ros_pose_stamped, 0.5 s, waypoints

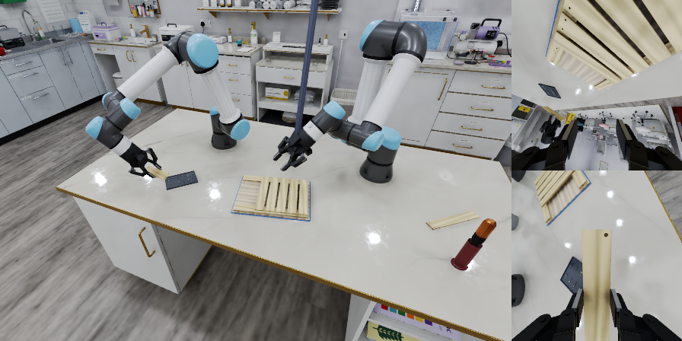R 557 -486 129, -32 42 -85, 88 -21 -44, 36. L 398 41 202, 45 -58 -68, 63 74 -21, 54. Camera 1223 292 805, -73 -32 -60, -39 92 -3
right_pose: {position: {x: 0.5574, y: -0.4862, z: 0.1293}, orientation: {x: -0.777, y: -0.566, z: 0.008, w: 0.276}}
right_gripper: {position: 0.0359}
left_pose: {position: {x: 0.3981, y: 0.0410, z: 0.2020}, orientation: {x: 0.277, y: 0.874, z: -0.226, w: 0.330}}
left_gripper: {position: 0.0540}

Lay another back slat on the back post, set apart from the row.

right_pose: {position: {x: 0.5351, y: -0.3494, z: 0.1749}, orientation: {x: -0.591, y: -0.634, z: -0.083, w: 0.491}}
right_gripper: {position: 0.0321}
left_pose: {position: {x: 0.4255, y: -0.0080, z: 0.2548}, orientation: {x: 0.409, y: 0.714, z: -0.217, w: 0.525}}
